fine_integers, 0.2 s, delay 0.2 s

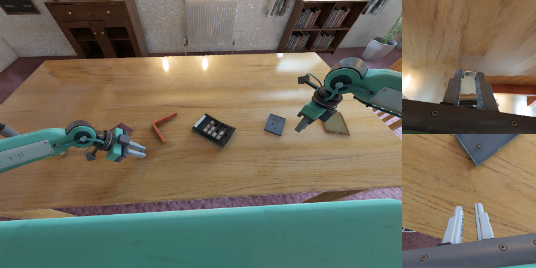R 455 -388 133, 0 0 -100, 53 -85 0, 18. L 442 218 30, 10 -61 -78, 99 16 0, 21. Base. Head -3 54. Camera 126 -4 573, 58 -3 -81, -5 -100 0
45462,-38770,13330,-30179,-8577,2,1779,44193,21795,2969,16622,19600,-5793,2095,0,0,0,-537,9442

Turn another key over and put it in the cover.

45467,-38775,13321,-30176,-8576,4,1779,44430,22318,2583,14570,17359,-7880,1611,-2,-2,2,-535,9442
